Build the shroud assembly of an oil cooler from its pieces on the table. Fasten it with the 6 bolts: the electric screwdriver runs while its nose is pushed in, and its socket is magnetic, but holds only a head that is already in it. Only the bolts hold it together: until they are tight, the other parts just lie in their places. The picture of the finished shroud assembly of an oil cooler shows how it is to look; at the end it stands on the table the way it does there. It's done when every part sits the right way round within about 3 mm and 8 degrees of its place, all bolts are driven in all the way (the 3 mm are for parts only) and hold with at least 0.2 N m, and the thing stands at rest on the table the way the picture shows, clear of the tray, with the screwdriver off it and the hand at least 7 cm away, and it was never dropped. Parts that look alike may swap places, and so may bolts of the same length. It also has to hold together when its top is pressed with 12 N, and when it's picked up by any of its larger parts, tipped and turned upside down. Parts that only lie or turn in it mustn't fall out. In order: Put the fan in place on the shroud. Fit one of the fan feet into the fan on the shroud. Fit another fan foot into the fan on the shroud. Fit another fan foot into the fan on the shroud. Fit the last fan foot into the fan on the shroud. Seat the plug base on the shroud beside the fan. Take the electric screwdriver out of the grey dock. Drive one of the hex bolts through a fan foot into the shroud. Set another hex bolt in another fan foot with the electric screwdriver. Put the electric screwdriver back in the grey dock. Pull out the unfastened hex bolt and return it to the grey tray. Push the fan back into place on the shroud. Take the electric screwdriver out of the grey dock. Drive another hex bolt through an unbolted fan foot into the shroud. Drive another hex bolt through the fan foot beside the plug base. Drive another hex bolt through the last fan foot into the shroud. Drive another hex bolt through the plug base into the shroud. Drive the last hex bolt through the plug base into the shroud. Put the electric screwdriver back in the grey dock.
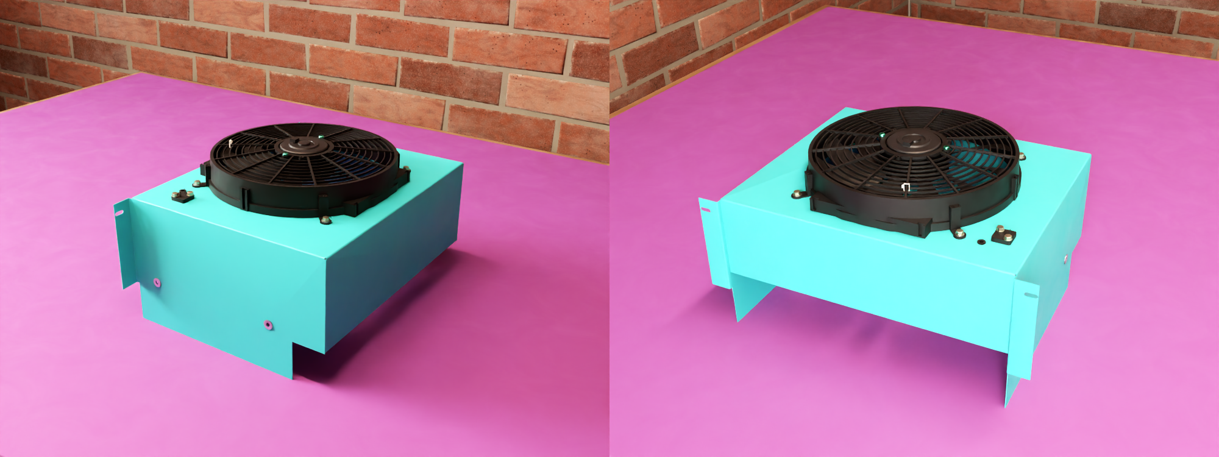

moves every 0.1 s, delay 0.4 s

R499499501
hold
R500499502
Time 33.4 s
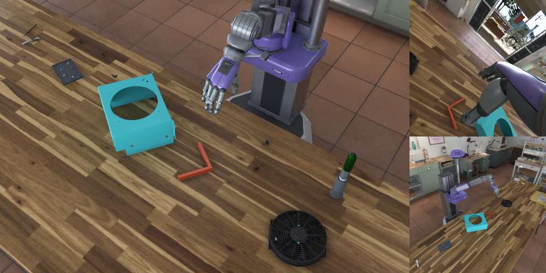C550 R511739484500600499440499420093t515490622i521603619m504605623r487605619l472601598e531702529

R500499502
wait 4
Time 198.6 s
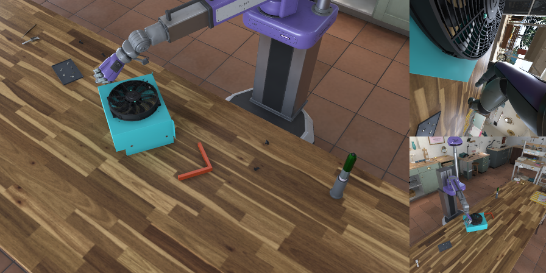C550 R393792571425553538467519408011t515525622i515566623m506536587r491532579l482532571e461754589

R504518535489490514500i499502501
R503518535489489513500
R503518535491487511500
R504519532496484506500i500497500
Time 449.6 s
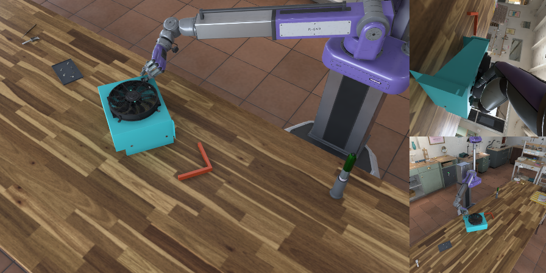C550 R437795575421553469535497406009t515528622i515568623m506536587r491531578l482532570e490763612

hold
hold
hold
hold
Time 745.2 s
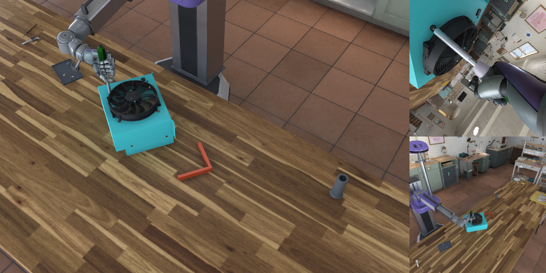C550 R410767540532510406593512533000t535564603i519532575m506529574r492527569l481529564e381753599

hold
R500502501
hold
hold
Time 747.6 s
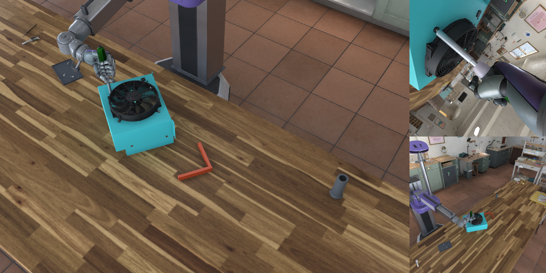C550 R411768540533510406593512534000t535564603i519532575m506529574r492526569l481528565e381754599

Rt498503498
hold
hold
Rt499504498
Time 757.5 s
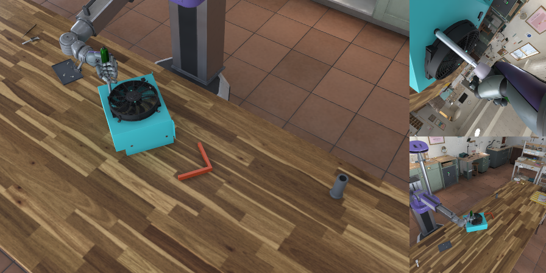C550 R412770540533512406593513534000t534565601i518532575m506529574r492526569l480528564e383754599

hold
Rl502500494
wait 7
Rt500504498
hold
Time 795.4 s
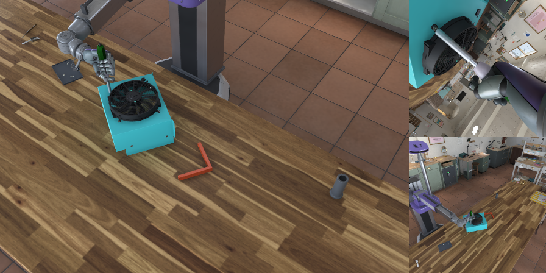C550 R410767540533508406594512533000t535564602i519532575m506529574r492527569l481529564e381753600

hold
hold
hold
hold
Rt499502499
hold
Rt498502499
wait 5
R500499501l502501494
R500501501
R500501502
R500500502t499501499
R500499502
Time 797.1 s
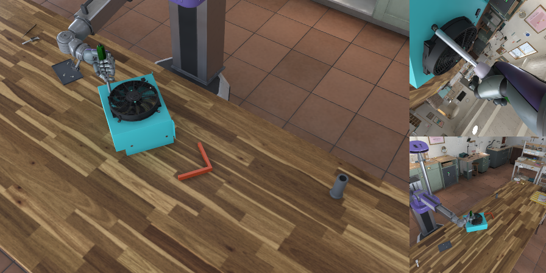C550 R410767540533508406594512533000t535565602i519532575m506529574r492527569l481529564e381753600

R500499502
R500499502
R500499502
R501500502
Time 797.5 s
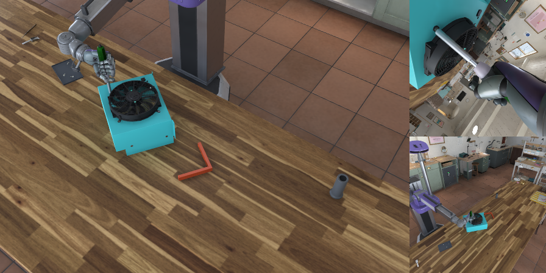C550 R410768540533508406594512533000t535565602i519532575m506529574r492527569l481529564e381754600

hold
R500500502
R500500502t499501500
hold
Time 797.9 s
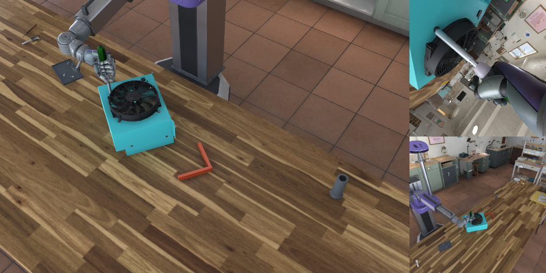C550 R411768540532508406594512533000t535565602i519532575m506529574r492527569l481529564e381754600

hold
Rt499502499
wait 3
Rt498503499l502500493
hold
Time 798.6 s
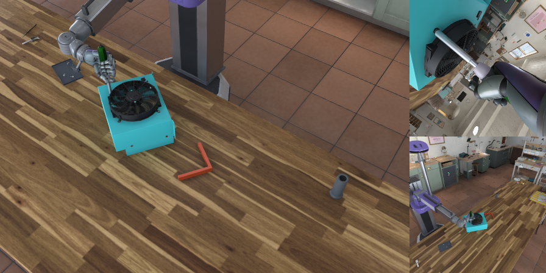C550 R411768540533509406593512534000t535564602i519532575m506529574r492527569l481529564e381754600

hold
hold
hold
Rt499503498
Rl502501494
Rt498503498
hold
Rt498503498
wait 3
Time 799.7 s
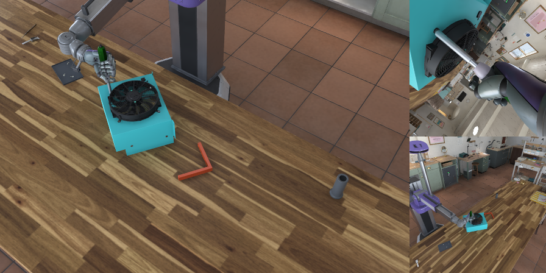C550 R411768540533509406593512534000t534565602i518532575m506529574r492527569l481529564e381754600

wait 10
Rt499503498l502500494
hold
hold
hold
hold
hold
hold
hold
hold
hold
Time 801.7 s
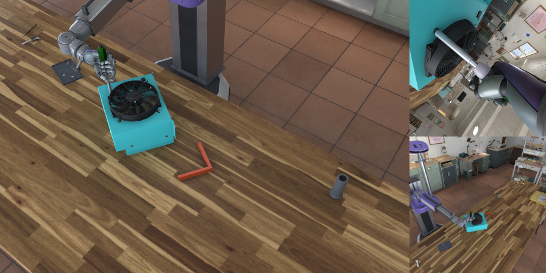C550 R411768540533509406593512534000t535565601i518532575m506529574r492526569l481528564e381754600

Rt498503499
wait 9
Rt499503498
hold
hold
hold
Rt498503498
hold
hold
hold
hold
hold
Rl502501494
hold
hold
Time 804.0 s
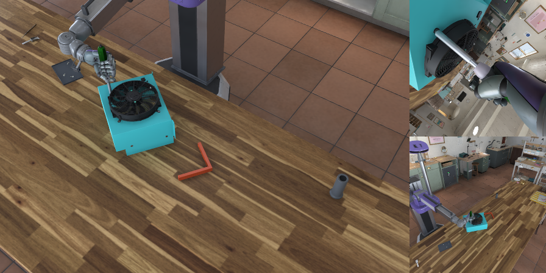C550 R411768540533509406593512534000t534566602i518532575m506529574r492526569l481528564e381754600

hold
Rt499502498
hold
hold
hold
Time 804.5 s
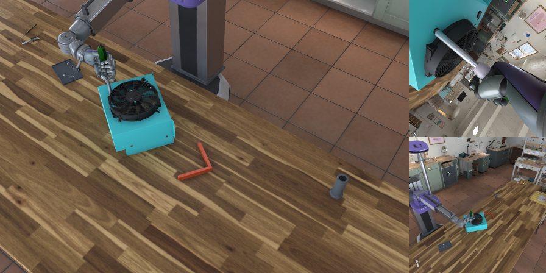C550 R411768540533509406593512534000t534566601i518532575m506529574r492526569l481529564e381754600

Rt498502499
Rt498502500
hold
hold
hold
Rt499502499
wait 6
Rl503500494
Rt499503498
hold
hold
hold
hold
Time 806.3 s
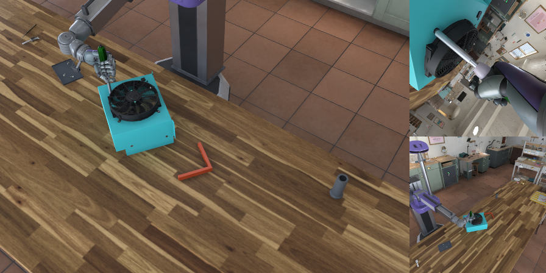C550 R411768540533509406593512534000t534565602i518532575m506529574r492526569l481528564e381754600

hold
Rl502501494
hold
hold
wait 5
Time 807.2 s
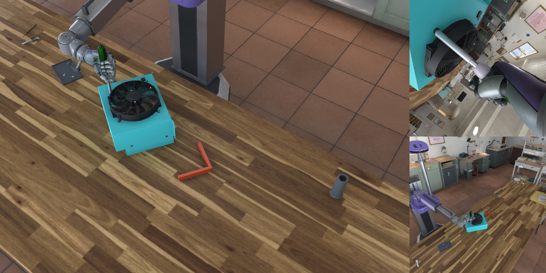C550 R411768540533509406593512534000t535565602i518532575m506529574r492526569l481529564e381754600

hold
hold
hold
hold
Rt499502499
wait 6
Rt500502498
hold
hold
Rt499502499
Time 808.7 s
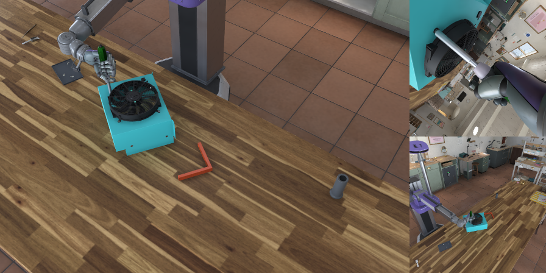C550 R411768540533509406593512534000t535565601i518532575m506529574r492526569l481529564e381754600

hold
Rt499502500
hold
hold
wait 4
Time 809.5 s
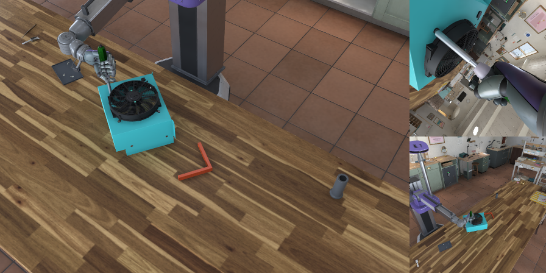C550 R411768540533509406593512534000t536565602i519532575m506529574r492526569l481529564e381754600

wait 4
Rt498502498
hold
hold
hold
Rt499502499
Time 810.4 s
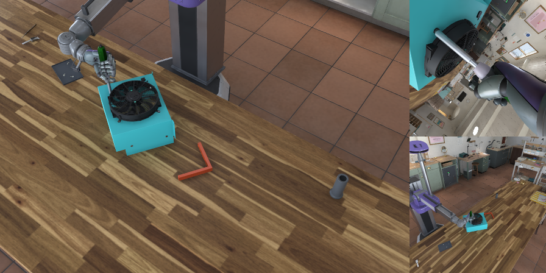C550 R411768540533509406593512534000t535565602i519532575m506529574r492527569l481529564e381754600

hold
hold
hold
hold
hold
hold
Rt499502500
hold
hold
hold
hold
hold
Rt499503498
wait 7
Rt499502498
hold
hold
hold
hold
Rt499502499
hold
hold
hold
hold
hold
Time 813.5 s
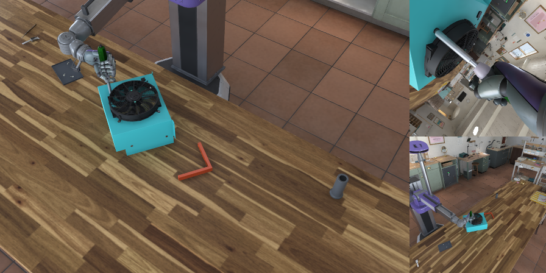C550 R411768540533509406593512534000t535566601i519532575m506529574r492526569l481529564e381754600

hold
R500500501500500499500
R498500499501500497500t499502500
R496501497503500496500
R495501496505500495500
R495501496505500495500
R494502496504501495500
R494502496505501494500
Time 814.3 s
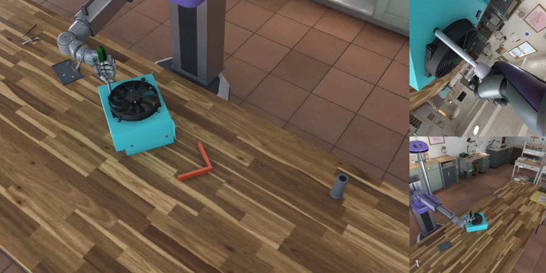C550 R410769539533511406594509534000t535565602i519532575m506529574r492526569l481529564e380755599

R495501496505499494500t499502498
R496501497504497494500
R496501497504496494500
R496502497504495494500
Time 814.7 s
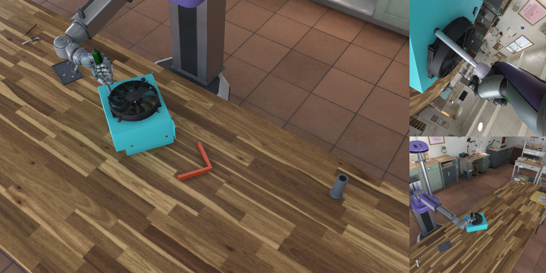C550 R408770537533515407594499534000t535565602i519532575m506529574r492527569l481529564e377756596

R496502497504497495500t499502499
R496502496505499495500t499501500
R496501498504503497500t499500500
R496500499502507500500t499500500
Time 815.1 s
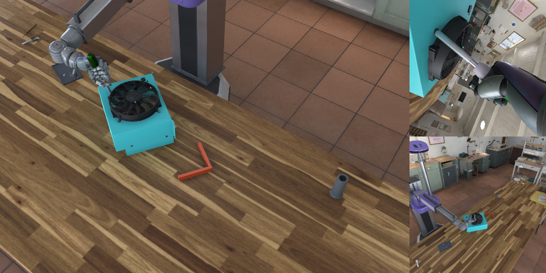C550 R406771535540518410591489539000t535565601i519532575m506529574r492527569l481529564e373758590

R497499501502509502500
R497499501501509503500
R499499502500504501500
R501498502499497499500
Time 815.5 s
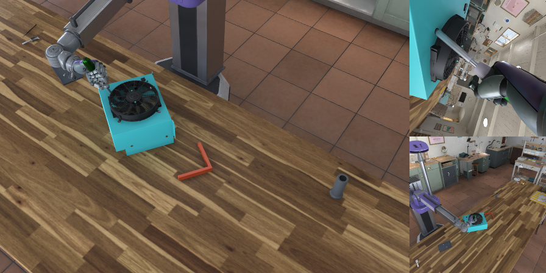C550 R404772533538522410592483535000t535565602i519532575m506529574r492527569l481529564e372759589

R501498502499495499500
hold
hold
hold
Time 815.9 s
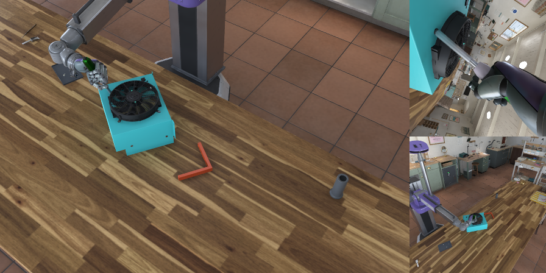C550 R404772533534523409594484531000t535564602i519532575m506529574r492527569l481529564e373758591

hold
hold
hold
hold
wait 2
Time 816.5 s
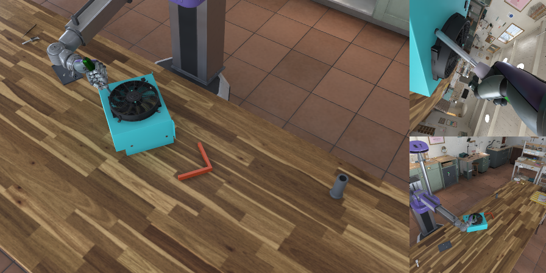C550 R404772533536522409593484533000t535564602i519532575m506529574r492527569l481529564e373759590

hold
hold
hold
hold
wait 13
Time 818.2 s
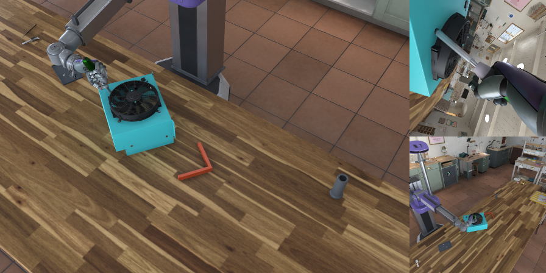C550 R404772533536522409593484533000t535564602i519532575m506529574r492527569l481529564e373759590

hold
hold
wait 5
Rl502500493
hold
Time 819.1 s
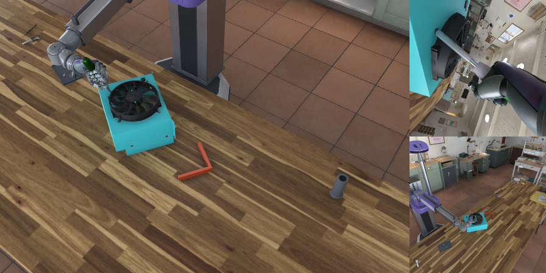C550 R404772533536522409593484533000t535564602i519532575m506529574r492527569l481529564e373759590

hold
hold
hold
hold
Rl502501494
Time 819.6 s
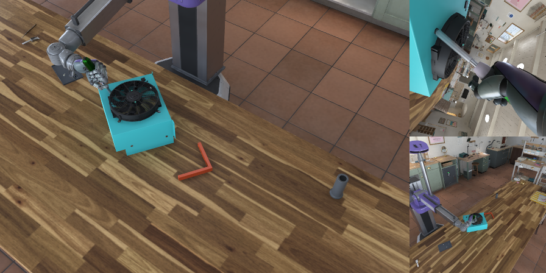C550 R404772533536522409593484533000t535564602i519532575m506529574r492526569l481528564e373759590

hold
hold
hold
hold
hold
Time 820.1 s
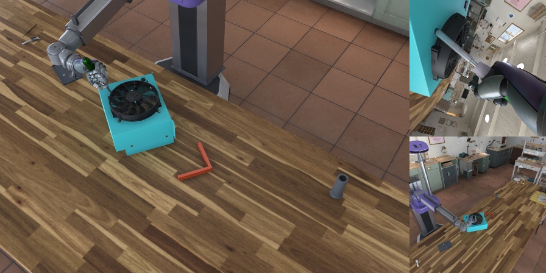C550 R404772533536522409593484533000t535564602i519532575m506529574r492526569l481529564e373759590

hold
hold
hold
hold
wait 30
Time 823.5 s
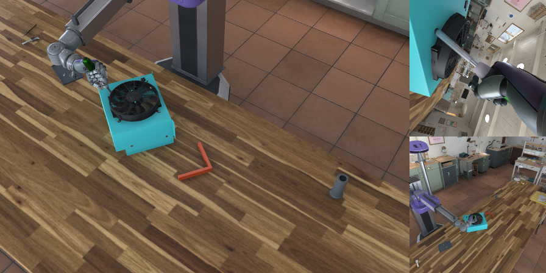C550 R404772533536522409593484533000t535564602i519532575m506529574r492526569l481528564e373759590

Rl502501493
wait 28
Rl502500494
hold
hold
hold
Rl502501494
hold
hold
hold
hold
hold
hold
hold
hold
hold
hold
Rl502501493
hold
hold
hold
hold
hold
hold
hold
hold
hold
hold
hold
hold
hold
hold
hold
R500498501
R500497501l502500494
R499497501
hold
R499496501
hold
R500496501
R500497501
hold
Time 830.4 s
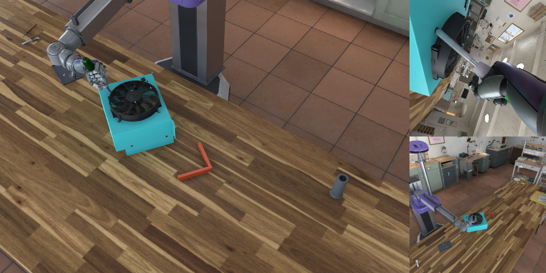C550 R404772533536522409593484533000t535564602i519532575m506529574r492527569l481529564e373759590

R499497502
R499497502
Rl502501493
R500498501
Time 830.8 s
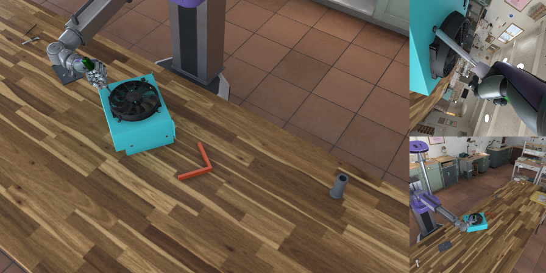C550 R404771533536522409593484533000t535564602i519532575m506529574r492527569l481529564e373758590

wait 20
Rl502501494
hold
hold
hold
hold
hold
hold
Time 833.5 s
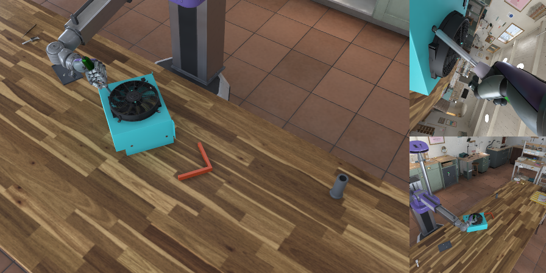C550 R404771533536522409593484533000t535564602i519532575m506529574r492527569l482529564e373758590

hold
hold
hold
hold
hold
hold
Rl502501493
hold
hold
hold
hold
hold
hold
hold
hold
hold
hold
hold
hold
hold
hold
hold
hold
hold
hold
hold
hold
hold
hold
hold
Rl502501494
hold
hold
hold
hold
hold
hold
hold
hold
hold
hold
hold
hold
hold
hold
Rl502501493
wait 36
Rl502500494
hold
hold
hold
hold
hold
hold
hold
hold
hold
hold
hold
Rl502501493
hold
hold
hold
hold
hold
hold
hold
hold
hold
hold
Rl502501494
hold
hold
hold
hold
hold
R499497502500500500500
R498497504498501499500
R496496507496502497500
R495496508495502496500
R495496507495502497500
R497498505497501498500
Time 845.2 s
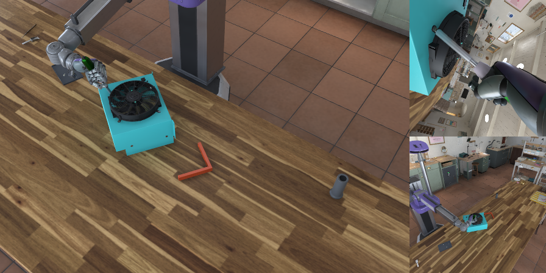C550 R404770533536521409593484533000t535564602i519532575m506529574r492527569l482529564e372758591

hold
R500499501500500500500
R501500501
hold
